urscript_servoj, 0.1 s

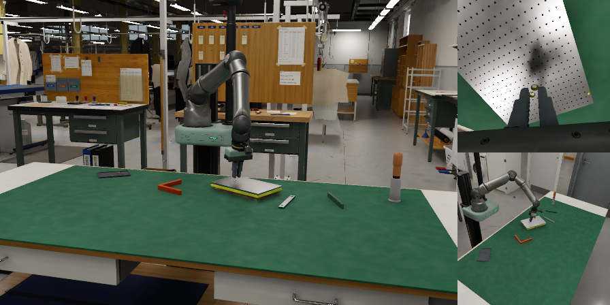R joints -51 58 -22 87 24 52 158, 478 314 66, -16 -12 -98, 66 -75 -1, 11. Torso joints 575. Base. Camera 2292 728 532, -95 -24 -20, -24 97 1
servoj([-0.8845, 1.0157, -0.3897, 1.5148, 0.4156, 0.9069, 2.7510])
rq_move(229)
set_torso([0.575])
set_base([0.000, 0.000, 0.0000])

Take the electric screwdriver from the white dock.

servoj([-0.8878, 0.9972, -0.3965, 1.5187, 0.4102, 0.9245, 2.7533])
